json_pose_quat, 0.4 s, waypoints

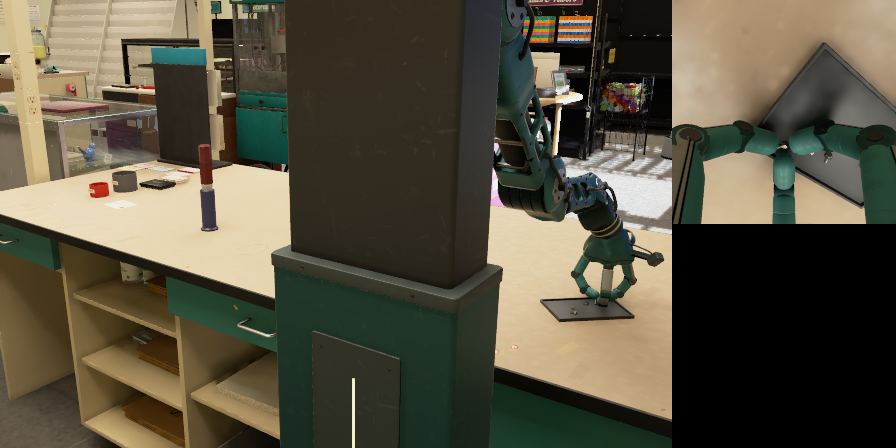R 612 -53 2, 2 4 -100, -76 66 1, 12, tips 0 -15 136, 12 7 136, -12 7 135. Base. Camera -713 -377 543, 77 57 -28, 60 -80 -1
{"arm": {"position": [0.612, -0.053, 0.002], "rotation": [0.018, -0.415, 0.910, 0.012], "gripper": 0.012, "thumb": [0.000, -0.015, 0.136], "index": [0.012, 0.007, 0.136], "middle": [-0.012, 0.007, 0.135]}, "base": [0.000, 0.000, 0.000]}

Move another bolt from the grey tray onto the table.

{"arm": {"position": [0.611, -0.053, -0.001], "rotation": [0.018, -0.415, 0.910, 0.011], "gripper": 0.007, "thumb": [0.000, -0.009, 0.136], "index": [0.008, 0.005, 0.136], "middle": [-0.009, 0.005, 0.137]}}
